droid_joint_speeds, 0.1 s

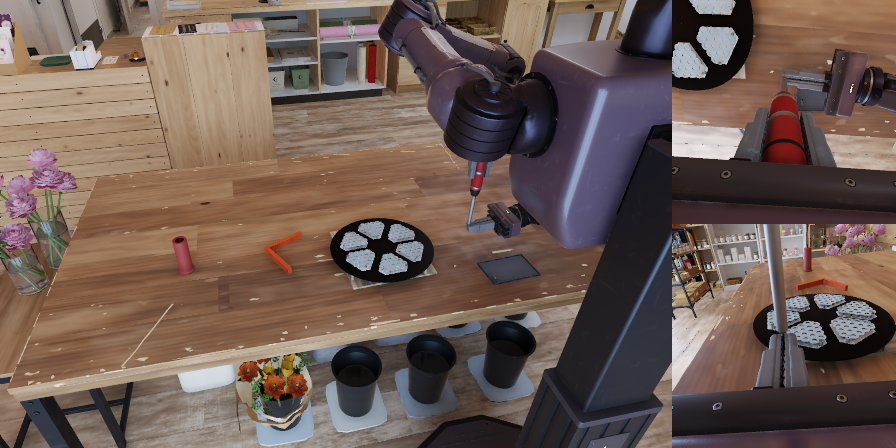R joints 43 31 -99 58 6 57 -136, 451 -15 880, 0 99 -13, 100 0 0, 2. L joints 106 8 -115 94 -66 14 -5, 452 -6 1056, 0 0 -100, 0 -100 0, 29. Torso joints 873. Base. Camera -520 563 1644, 80 -16 -58, -20 -98 -1

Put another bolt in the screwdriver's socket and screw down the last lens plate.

[0.00, 0.00, 0.00, 0.00, 0.00, 0.00, 0.00, 1.00, 0.00, 0.00, 0.00, 0.00, 0.00, 0.00, 0.00, 1.00, 0.000, 0.000, 0.000, 0.00]
